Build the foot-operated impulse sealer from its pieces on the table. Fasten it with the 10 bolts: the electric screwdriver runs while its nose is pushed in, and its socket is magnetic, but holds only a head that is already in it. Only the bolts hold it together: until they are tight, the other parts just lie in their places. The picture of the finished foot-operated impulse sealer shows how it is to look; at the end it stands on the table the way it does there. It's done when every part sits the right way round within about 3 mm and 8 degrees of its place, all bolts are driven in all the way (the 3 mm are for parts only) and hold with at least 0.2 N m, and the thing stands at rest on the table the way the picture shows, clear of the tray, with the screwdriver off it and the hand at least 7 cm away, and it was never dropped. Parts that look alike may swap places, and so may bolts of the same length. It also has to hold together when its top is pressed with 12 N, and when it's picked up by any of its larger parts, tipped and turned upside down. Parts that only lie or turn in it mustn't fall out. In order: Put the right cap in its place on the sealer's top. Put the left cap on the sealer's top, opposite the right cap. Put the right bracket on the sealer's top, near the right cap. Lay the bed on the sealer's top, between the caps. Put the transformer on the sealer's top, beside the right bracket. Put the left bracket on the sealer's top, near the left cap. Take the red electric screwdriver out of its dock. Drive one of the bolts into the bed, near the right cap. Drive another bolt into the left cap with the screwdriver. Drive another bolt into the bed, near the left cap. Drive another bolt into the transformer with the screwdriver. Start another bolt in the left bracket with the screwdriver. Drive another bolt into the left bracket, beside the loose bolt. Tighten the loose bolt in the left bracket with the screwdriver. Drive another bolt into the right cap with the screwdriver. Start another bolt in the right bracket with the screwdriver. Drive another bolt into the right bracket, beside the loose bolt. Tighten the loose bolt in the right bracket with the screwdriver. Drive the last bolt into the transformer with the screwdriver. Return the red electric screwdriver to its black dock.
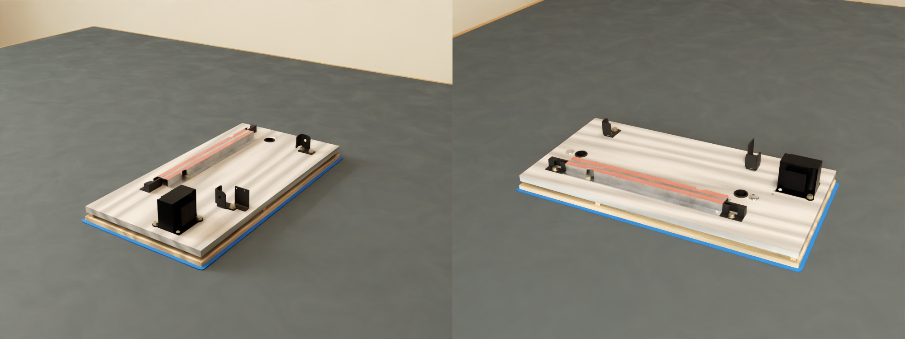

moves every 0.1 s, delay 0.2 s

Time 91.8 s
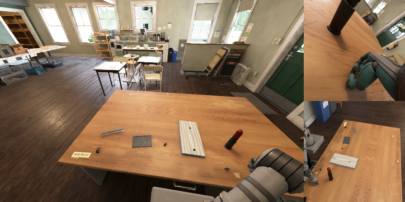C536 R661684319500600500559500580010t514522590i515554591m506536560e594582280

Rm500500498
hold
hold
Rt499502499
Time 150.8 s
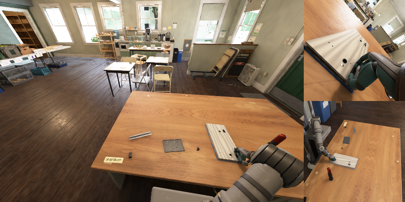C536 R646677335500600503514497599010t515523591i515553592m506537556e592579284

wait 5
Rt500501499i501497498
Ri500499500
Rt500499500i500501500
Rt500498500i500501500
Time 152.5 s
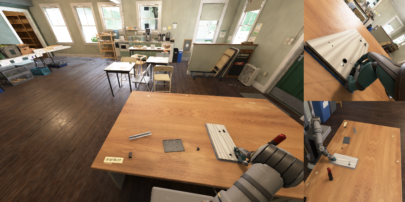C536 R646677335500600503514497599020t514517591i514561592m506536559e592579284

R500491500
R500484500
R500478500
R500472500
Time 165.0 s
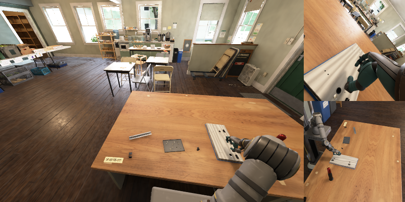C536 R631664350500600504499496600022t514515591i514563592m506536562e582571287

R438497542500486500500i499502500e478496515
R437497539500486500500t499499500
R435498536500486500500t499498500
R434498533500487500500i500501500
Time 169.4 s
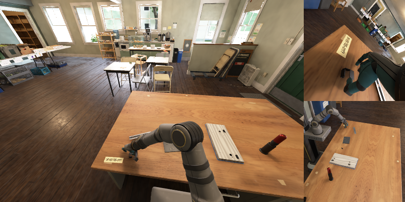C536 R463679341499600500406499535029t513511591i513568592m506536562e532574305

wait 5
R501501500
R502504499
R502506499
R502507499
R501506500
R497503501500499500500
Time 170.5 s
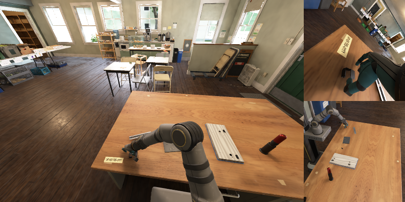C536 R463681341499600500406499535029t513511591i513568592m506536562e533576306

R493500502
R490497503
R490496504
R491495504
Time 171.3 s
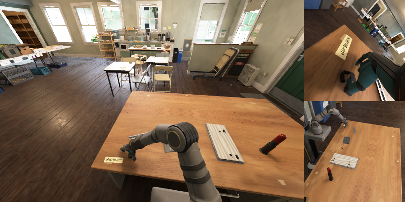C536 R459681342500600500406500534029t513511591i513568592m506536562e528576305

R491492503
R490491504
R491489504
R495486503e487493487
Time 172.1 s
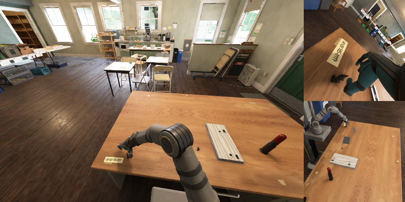C536 R455675344500600500406500534029t513511591i513568592m506536562e521572299

R501478499
R501484500
hold
hold
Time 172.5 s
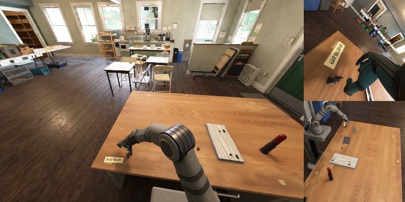C536 R455668344499600500406499534029t513511591i513568592m506536562e521569295

R501498500
hold
hold
R501499500
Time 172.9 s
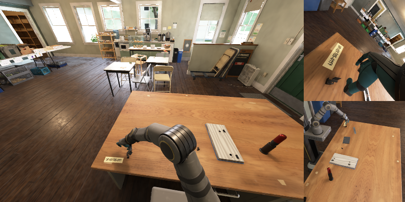C536 R455667344500600500406500534029t513511591i513568592m506536562e521568295

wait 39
B500501500
B500510500
B500525500
B500540500
B500545500
B500540500
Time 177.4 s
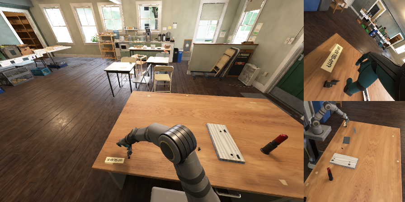C536 R448667343499600500406499534029t513511591i513568592m506536562e512569295

B500525500
hold
hold
hold
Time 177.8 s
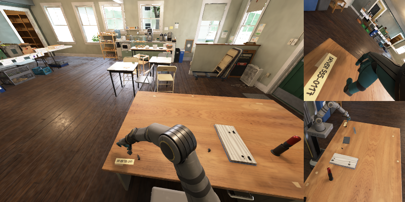C537 R453668344500600500406500534029t513511591i513568592m506536562e520569294

hold
hold
hold
hold
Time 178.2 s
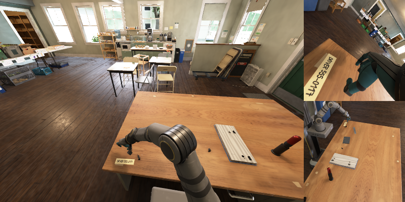C537 R454668344500600500406500534029t513511591i513568592m506536562e520569295

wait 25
R501499500500502501500t500501500i500499500
R502498500501505502500
R504497499501510504500t500502500
R507497499502516505500t500507499i501494499m500500499
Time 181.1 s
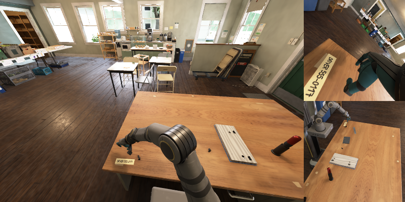C537 R454668344499600500407499536028t513511591i513567592m506536562e521569295

R509498497502520506500t501512498i502489497m500500497
R511498497502524506500t501517495i502484494e553509528
R511496497502526507500t502517495i503485494m500500497
R511493498502529509500t501511497i501491498m500500497
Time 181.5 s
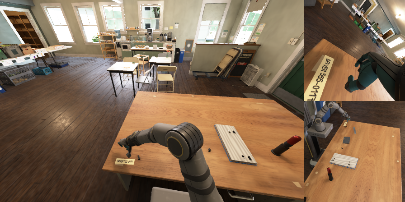C537 R456668343494600503415493552011t514523589i515556589m506536559e530569298

R510491498502533511500t501508498i500494500
R510491498502535511500i500497501m500500497
R510493497501537511500t500489504i499505505m499500506
R511495497500538510500t500491504m500500504
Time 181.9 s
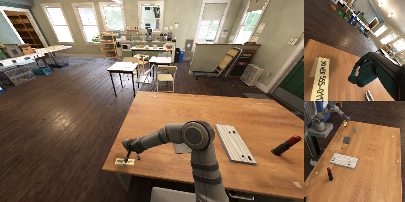C537 R459666342487599507436486576000t515535586i516546587m506537556e542573305

R512496496499538510500t500494504i499503504m500500505
R512497496498538509500t500499501i500499500e490505503
R512498496497538508500t500507497i501492496m500500499
R511498496496539506500t501510495i502490495m500500497
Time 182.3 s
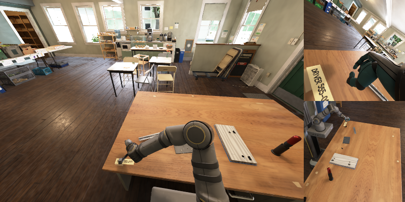C537 R462665342481597513471482594004t515527590i515551591m506536561e541575306

R511499496495539505500t500508497i501493497
R511499496494539504500t500497503i499505504m500500502e483509504
R512499496493538504500t499495503m500500502
R512500497492538503500i499506503
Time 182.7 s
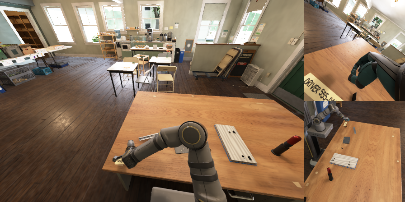C537 R465665341480597517511486598000t515533588i516544589m506536559e537576307

R511500497491538502500m500500502
R511501497490538500500i500501500
R511501497489538499500
R511501497488538498500
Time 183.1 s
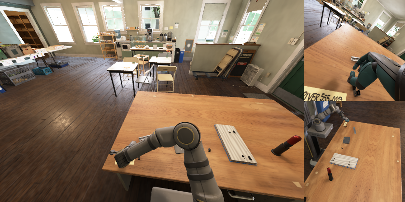C537 R468665340483597515549495587002t514529590i515550592m506536562e532579308

R511501498487537497500
R511502498486536496500e486522509
R511502498485535494500
R512503498484535493500
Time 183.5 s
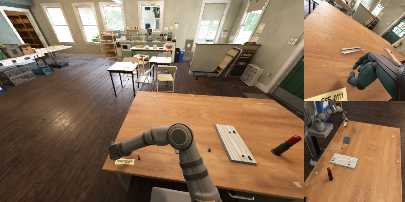C537 R471665339490599508578503563002t514529590i515550592m506536563e528584310

R512504498482534491500
R511506498483531491500
R510507498484526491500e481522501
R508509498487520493500
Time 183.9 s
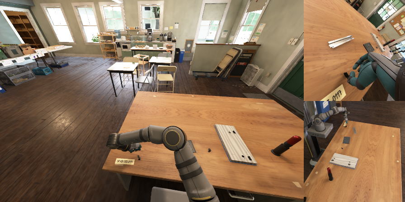C537 R475667338499600493595504531002t514529590i515550592m506536563e523592313

R506510498490514494500
R504510499
R502509499497504498500
R502507499
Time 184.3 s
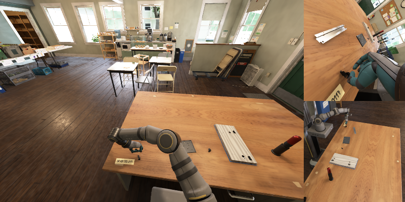C537 R477669337503598481599500513002t514529590i515550592m506536563e519597313

hold
hold
hold
hold
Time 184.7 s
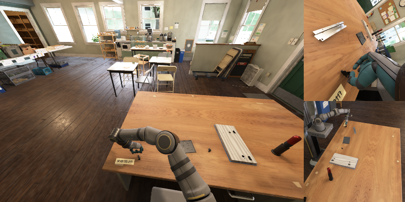C537 R477671337504598480599499512002t514529590i515550592m506536563e519599313

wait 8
R501502500
R501506499
R501511499499501501500
R501515498
R501517498
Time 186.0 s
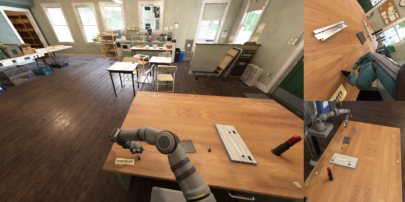C537 R477673336503598480599499512002t514529590i515550592m506536563e519599313

R502517497
R501515497
R501513497
hold
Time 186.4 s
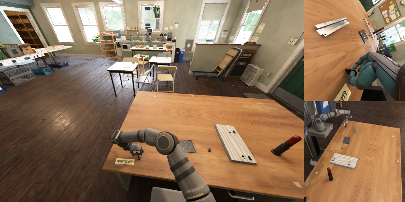C537 R478678336503598479599500511002t514529590i515550592m506536563e518602313

R501505499
hold
hold
hold
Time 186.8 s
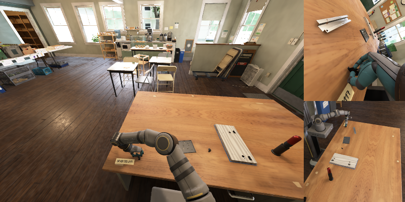C537 R477680335503598479599500511002t514529590i515550592m506536563e518603314

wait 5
Rt500505500i500495500
hold
Ri500495500
Rt500503500i500495499
Rt500503500
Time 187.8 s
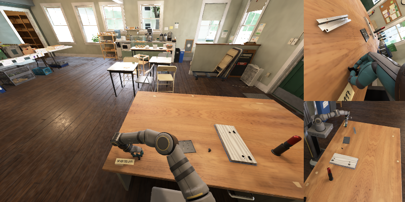C537 R478680335503598479599500511000t514532590i515546592m506536563e518603314

Rt500500499i500499499
Rt501501498i501498498m500500498
Rm500500497
Rt501502499i501497499
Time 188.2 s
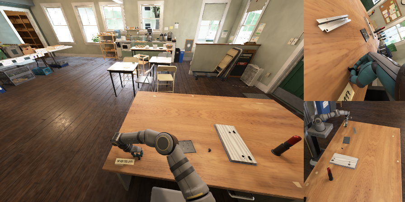C537 R478680335503598479599500511000t514533590i516544592m506536563e518603314

Rm500500497
Ri500498499
Rm500500498
Rm500501498
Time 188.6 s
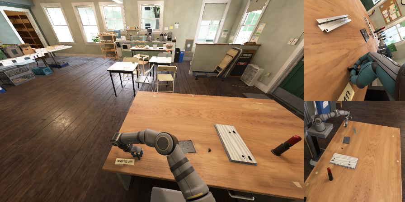C537 R478680335503598479599500511000t515533590i517543592m506536559e518603314

hold
hold
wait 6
R501498501t500503499
R502493503
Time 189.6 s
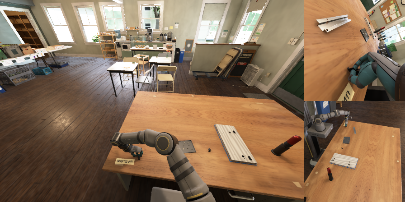C537 R478680335503598479599500511000t515533590i516543591m506537557e518603314

R503487508502500501500
R507483518505500502500
R512482530508500504500
R518484543511500505500
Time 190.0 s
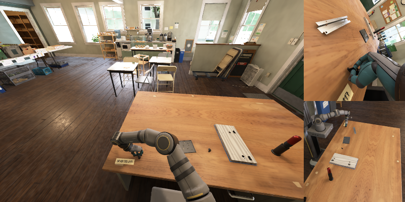C537 R478677338502598481599500511000t515534590i516544592m506537557e519601314

R524485554514500506500
R528486560516500506500
R532486564517499506500
R534487564517498505500
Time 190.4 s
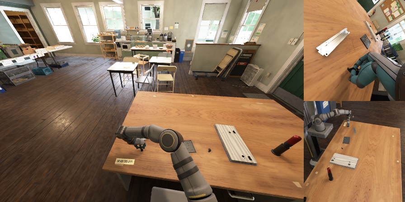C537 R484673351497600492599504511000t515534590i516544592m506537557e524597315

R537487563517497504500
R539489561517496504500
R541490560517495503500
R544491559516495502500
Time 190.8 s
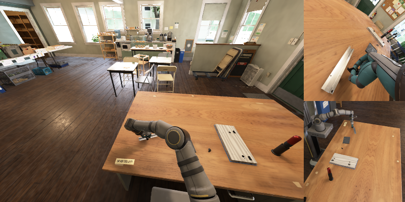C537 R493670371492599509599507514000t515534590i516544592m506537557e531594316

R546492557516494501500
R549492556515493500500
R551493554515492499500
R553493552515491498500
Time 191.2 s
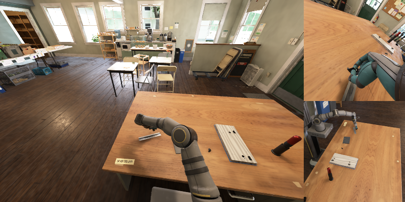C537 R506667388489596524598506521000t515534590i516544592m506537557e538593316

R555493550514491497500
R557492547514490495500
R558492545513489494500t501502499i500498499
R561493542512488493500
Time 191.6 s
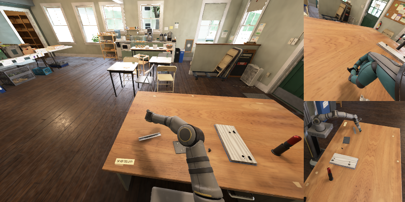C537 R522665404489592537595500530000t515534590i516544591m506537557e544593317

R563493539511488493500
R566494535510487492500
R568494531509486490500
R569494526508485489500
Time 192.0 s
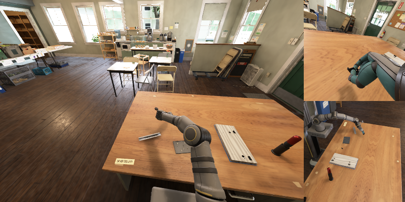C537 R540663417490588546591489541000t515534590i516544592m506537557e551594317

R571495521506485488500
R572495516504484487500
R574495511502484486500
R574495505500484485500
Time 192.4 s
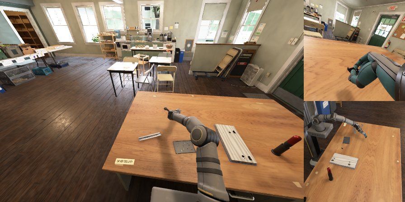C537 R561661424493586550581475553000t515534590i516544592m506537557e559595315

R574496500499484485500
R573497494496484485500e531501489
R572499488494484485500
R572500482492485485500
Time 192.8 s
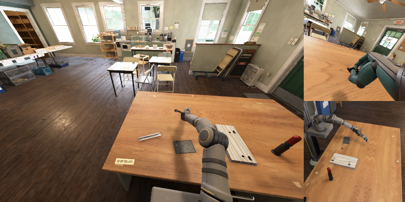C537 R582660425498587549567464565000t515534590i516544592m506537557e567595313

R570502477491485486500
R568505472489486487500
R566506468488487487500
R563507464486488488500
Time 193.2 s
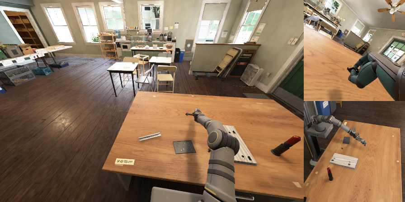C537 R603662419505591541550462578000t515534590i516544592m506537557e575595309

R561508461486489489500
R558509457484491490500t500502499e499500501
R556510454484492491500
R553512451483492491500
